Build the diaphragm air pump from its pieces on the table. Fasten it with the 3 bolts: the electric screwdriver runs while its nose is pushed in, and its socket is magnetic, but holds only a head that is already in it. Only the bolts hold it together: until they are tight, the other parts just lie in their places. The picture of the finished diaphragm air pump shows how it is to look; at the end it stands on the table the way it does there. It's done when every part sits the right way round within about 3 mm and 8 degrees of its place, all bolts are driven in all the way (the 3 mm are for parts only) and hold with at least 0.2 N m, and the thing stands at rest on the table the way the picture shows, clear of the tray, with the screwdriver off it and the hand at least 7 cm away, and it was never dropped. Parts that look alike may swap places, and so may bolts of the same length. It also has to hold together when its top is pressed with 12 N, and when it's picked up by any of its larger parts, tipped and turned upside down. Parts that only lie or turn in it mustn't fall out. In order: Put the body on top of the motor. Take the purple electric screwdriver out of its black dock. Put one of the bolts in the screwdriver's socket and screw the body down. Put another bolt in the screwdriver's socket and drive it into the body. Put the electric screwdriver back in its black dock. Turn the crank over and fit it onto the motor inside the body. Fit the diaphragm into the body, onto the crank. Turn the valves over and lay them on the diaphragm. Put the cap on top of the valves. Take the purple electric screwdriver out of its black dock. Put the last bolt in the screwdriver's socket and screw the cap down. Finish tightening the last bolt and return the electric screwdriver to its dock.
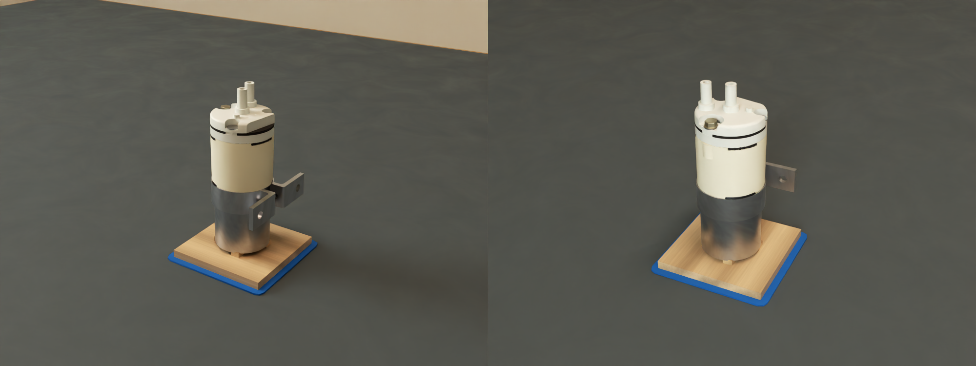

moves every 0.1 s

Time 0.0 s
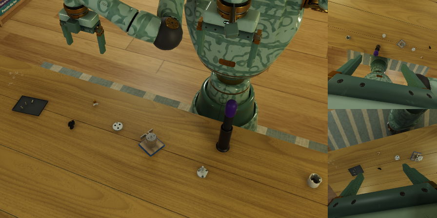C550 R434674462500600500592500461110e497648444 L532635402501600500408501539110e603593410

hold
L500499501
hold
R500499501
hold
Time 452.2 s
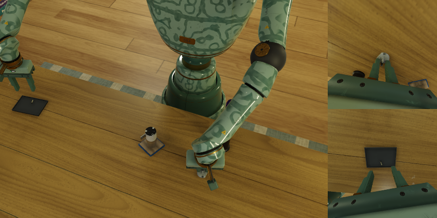C550 R364730470500600500400500504050e393636524 L526744390503597526400501507016e565651421

L500500500
hold
hold
hold
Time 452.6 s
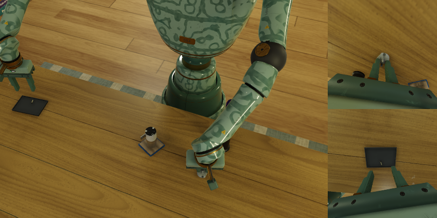C550 R364730470500600500400500504050e393636524 L526744390503597525400501507016e565651421

L500499500500500500490
hold
hold
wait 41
L501497501
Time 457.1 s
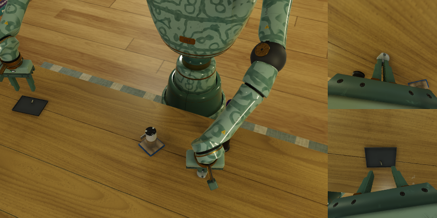C550 R364730470500600500400500504050e393636524 L526744390503597525400501507006e565651421

L501494501
L500490500
L500486500500502500500
L499483500501504500500
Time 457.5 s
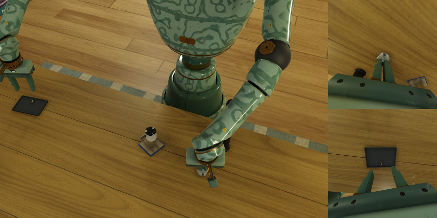C550 R364730470500600500400500504050e393636524 L526740390503597525400501508006e568648419

L498482502501507501500
L496483504501511502500
L495484505501514502500
L494486506502517502500
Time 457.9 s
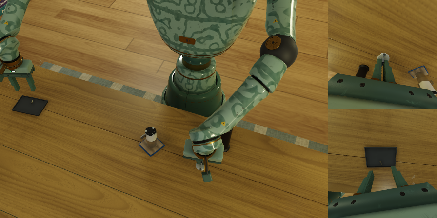C550 R364730470500600500400500504050e393636524 L524733391505597526403499523006e569643417

L494489506502518503500
L494491506502518503500
L495492506501517503500
L495491506501517503500
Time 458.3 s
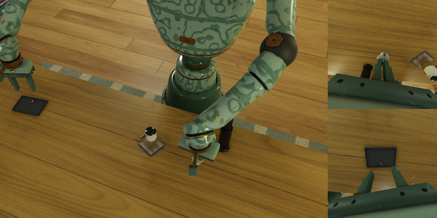C550 R364730470500600500400500504050e393636524 L522729394508596526412494548006e569642417

L495491506501518503500
L494492506501519503500
L494493506502519503500
L493493505502519503500e494495500
